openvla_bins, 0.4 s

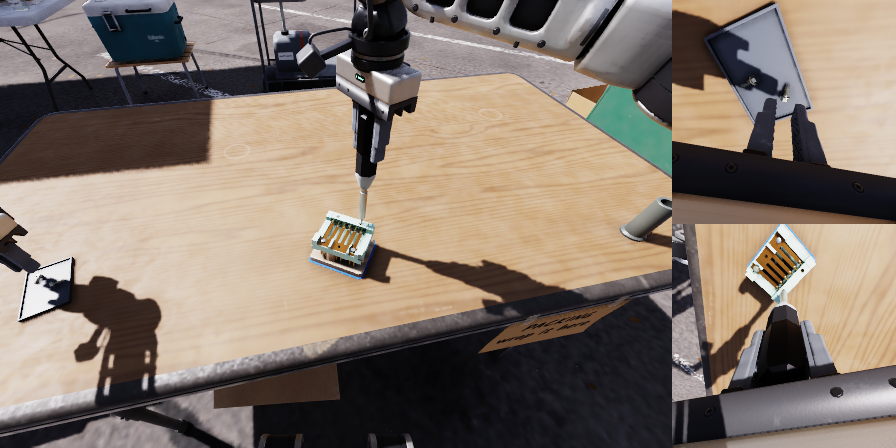R 50 -118 439, 1 66 75, -56 -62 55, 33. L -577 76 529, 1 67 75, -99 -7 7, 17. Base. Head 0 49. Camera 498, 0 -66 -75

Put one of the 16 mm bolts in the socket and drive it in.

128 131 131 128 128 128 0 128 128 128 128 128 128 39 128 128 128 128 128
